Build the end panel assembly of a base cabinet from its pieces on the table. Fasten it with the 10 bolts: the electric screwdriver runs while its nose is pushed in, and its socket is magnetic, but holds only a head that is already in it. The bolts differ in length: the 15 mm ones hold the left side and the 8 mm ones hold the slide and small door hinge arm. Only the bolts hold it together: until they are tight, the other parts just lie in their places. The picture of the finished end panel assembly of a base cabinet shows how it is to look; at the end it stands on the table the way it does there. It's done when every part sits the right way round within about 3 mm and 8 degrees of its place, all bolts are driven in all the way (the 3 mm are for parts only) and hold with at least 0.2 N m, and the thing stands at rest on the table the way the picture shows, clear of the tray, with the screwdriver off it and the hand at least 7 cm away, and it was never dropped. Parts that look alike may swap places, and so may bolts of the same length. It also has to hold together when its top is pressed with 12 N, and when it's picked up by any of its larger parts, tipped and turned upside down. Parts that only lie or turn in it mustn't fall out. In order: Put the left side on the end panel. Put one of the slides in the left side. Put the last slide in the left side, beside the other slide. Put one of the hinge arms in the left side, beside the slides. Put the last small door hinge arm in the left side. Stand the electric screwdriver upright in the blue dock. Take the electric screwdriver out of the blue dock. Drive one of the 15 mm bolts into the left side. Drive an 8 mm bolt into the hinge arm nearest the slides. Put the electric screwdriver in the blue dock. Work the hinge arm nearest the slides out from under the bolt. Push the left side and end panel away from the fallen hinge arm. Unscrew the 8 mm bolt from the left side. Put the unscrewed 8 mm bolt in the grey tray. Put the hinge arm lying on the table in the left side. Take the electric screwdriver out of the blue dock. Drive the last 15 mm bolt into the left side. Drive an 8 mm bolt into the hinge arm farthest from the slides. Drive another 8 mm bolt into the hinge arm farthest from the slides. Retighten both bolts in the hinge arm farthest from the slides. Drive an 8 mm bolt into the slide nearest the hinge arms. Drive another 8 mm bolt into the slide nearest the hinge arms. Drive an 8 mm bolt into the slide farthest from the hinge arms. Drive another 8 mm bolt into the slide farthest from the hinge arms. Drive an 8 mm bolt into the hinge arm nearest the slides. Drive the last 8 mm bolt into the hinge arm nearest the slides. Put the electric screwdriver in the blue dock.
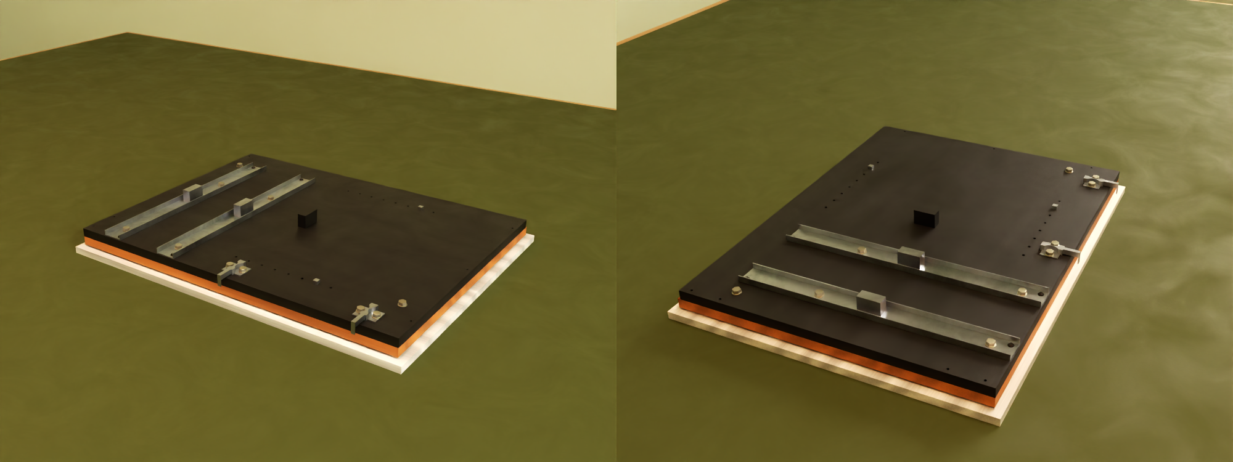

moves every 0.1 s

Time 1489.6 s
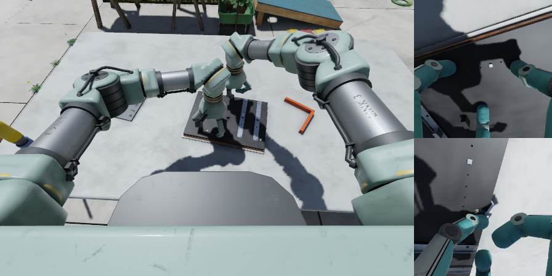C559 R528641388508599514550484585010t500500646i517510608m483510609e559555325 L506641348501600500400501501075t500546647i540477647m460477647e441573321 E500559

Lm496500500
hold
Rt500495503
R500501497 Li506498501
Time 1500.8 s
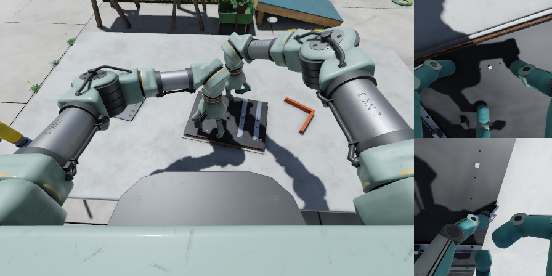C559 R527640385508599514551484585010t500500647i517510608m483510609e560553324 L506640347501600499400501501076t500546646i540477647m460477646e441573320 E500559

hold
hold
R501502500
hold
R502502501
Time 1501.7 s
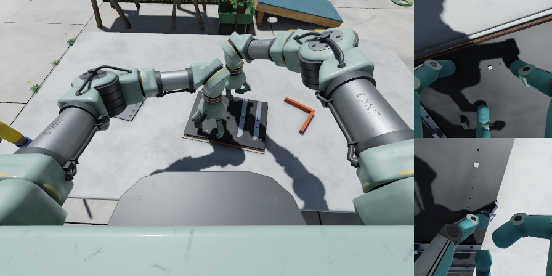C559 R528640386508599514551484585010t500499647i517510608m483510609e560554325 L506640347501600500400501501076t500546646i540477647m460477646e441573320 E500559

hold
hold
hold
R502503501
hold
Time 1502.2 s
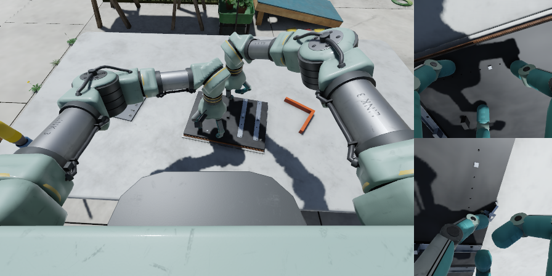C559 R528640386508599514551484585010t500499647i517510608m483510609e560554325 L506640347501600500400501501076t500546646i540477647m460477646e441573320 E500559

hold
hold
R502503500 L500499500
Rt500501500
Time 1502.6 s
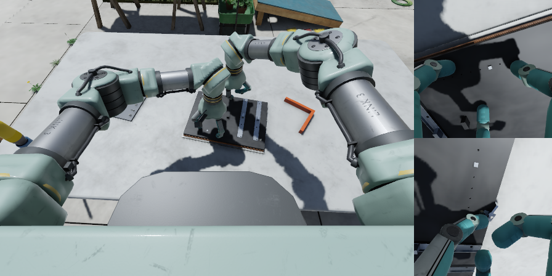C559 R528640386508599514551484585010t500499647i517510608m483510609e560554325 L506640347501600500400501501076t500546646i540477647m460477646e441573321 E500559

hold
R502503501
hold
R502503501
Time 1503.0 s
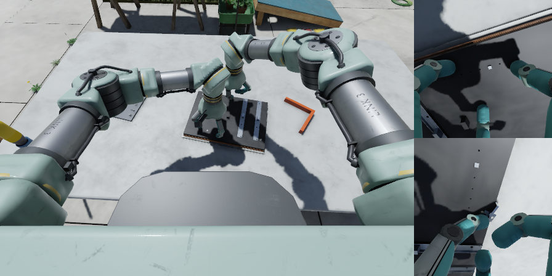C559 R527640386508599514551484585010t500500647i517510608m483510609e560554325 L506640347501600500400501501076t500546646i540477647m460477646e441573321 E500559

hold
hold
hold
hold
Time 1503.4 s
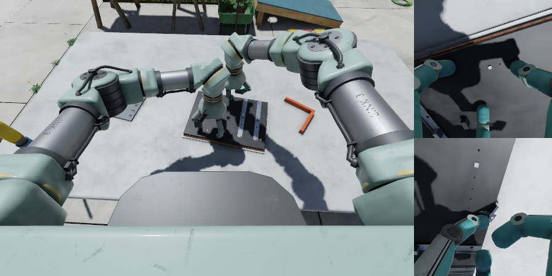C559 R528641386508599514551484585010t500501646i517510608m483510609e560554325 L506640347501600499400501501076t500546646i540477647m460477646e441573320 E500559

Rt500499501
hold
hold
hold
hold
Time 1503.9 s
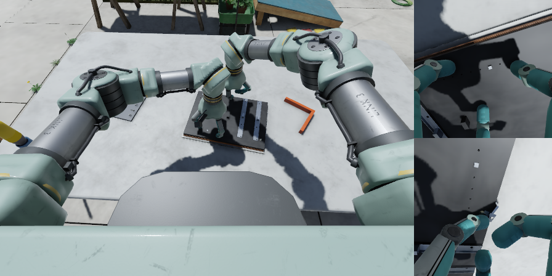C559 R528640386508599514551484585010t500501647i517510608m483510609e560554325 L506640347501600500400501501076t500546646i540477647m460477646e441573320 E500559

hold
Rt500498501
hold
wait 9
R502503501
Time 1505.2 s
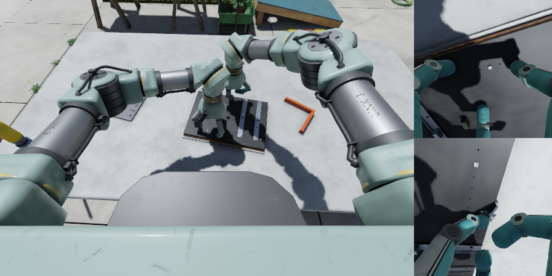C559 R528640386508599514551484585010t500500647i517510608m483510609e560554325 L506640347501600500400501501076t500546646i540477647m460477646e441573320 E500559

R503504501
hold
hold
hold
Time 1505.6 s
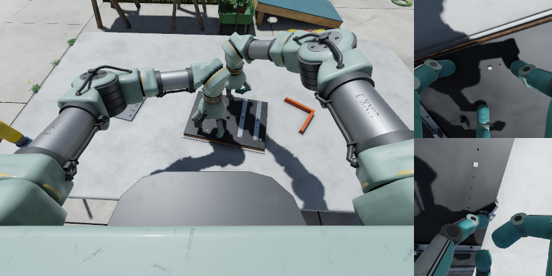C559 R528641386508599514551484585010t500500647i517510608m483510609e560554325 L506640347501600500400501501076t500546646i540477647m460477646e441573321 E500559

R502504501
R503505502t500499501
hold
R502505501
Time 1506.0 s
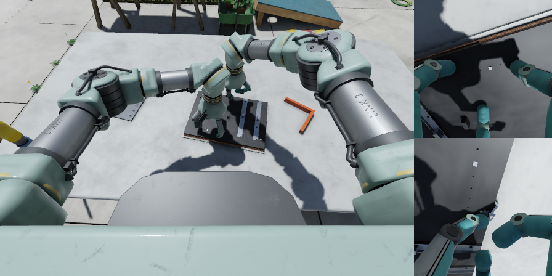C559 R528641387508599514551484585010t500499647i517510608m483510609e560555325 L506640347501600500400501501076t500546646i540477647m460477646e441573321 E500559

R502504501t500500501
hold
hold
R503505501
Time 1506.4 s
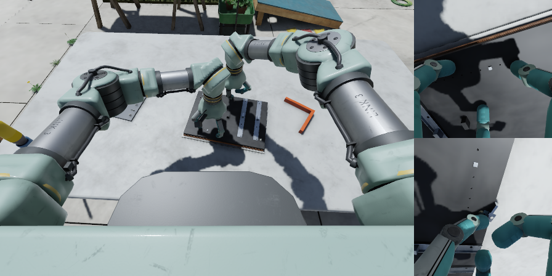C559 R528640387508599514551484585010t500500647i517510608m483510609e560555325 L506640347501600500400501501076t500546646i540477647m460477646e441573321 E500559

hold
hold
hold
R503505501
